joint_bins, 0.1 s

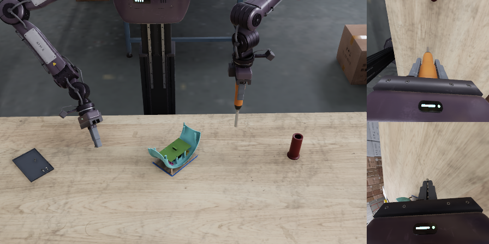R joints 46 65 -105 106 11 -22 -33, 446 -205 86, 61 32 -72, -53 -51 -68, 2. L joints 113 65 -118 114 -79 6 48, 425 305 304, 0 0 -100, 100 1 0, 35. Torso joints 850. Base. Camera 1564 95 1176, -75 1 -66, 2 100 0

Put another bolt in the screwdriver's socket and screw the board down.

128 121 121 129 141 124 92 0 130 115 126 131 134 131 143 0 128 128 128 128
